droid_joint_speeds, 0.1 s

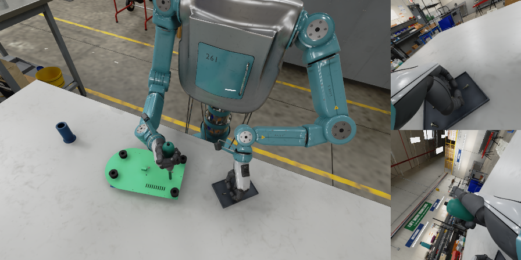R joints 17 6 -20 82 128 -44 -2, 482 11 981, -14 88 45, 98 19 -6, 0, tips 66 96 78, 21 36 84, 4 30 66. L joints 42 39 -79 112 2 -87 124, 436 172 768, 19 -20 -96, -74 -67 0, 1, tips 18 -35 107, 19 -59 108, 6 -43 74. Torso joints 312. Base. Camera 790 129 1490, -61 -19 -77, -38 92 7

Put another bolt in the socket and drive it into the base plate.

[0.00, -0.02, 0.02, -0.08, 0.02, -0.06, -0.05, 1.00, 0.000, 0.000, 0.000, 0.000, 0.000, 0.000, 0.000, 0.000, 0.000, 0.00, 0.00, 0.00, -0.01, 0.00, 0.00, 0.00, 0.99, 0.000, 0.000, 0.000, 0.000, 0.000, 0.000, 0.000, 0.000, 0.000, 0.000, 0.000, 0.000, 0.00]
